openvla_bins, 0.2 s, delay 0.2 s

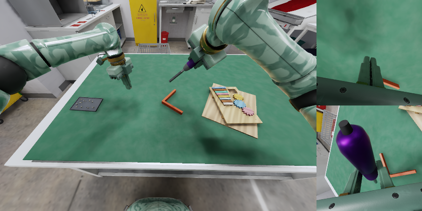R 141 -172 413, -3 0 100, 57 82 2, 31. L -148 -96 525, 15 69 71, 41 -70 59, 2. Base. Head 0 50. Camera 455, 0 -65 -76

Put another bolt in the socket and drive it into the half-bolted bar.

99 151 133 141 121 158 1 128 128 128 128 128 128 0 128 128 128 128 128
